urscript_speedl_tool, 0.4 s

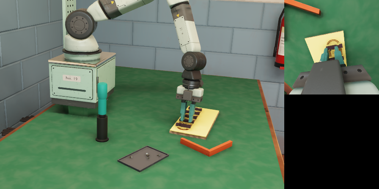R 194 501 1279, -6 99 -12, -93 -1 36, 21. Camera 552, 1 31 95, 100 -4 0

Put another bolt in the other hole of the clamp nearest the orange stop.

speedl(in_tool([0.191, 0.051, 0.000, -0.01, -0.66, -0.27]), a=5)
rq_move(186)
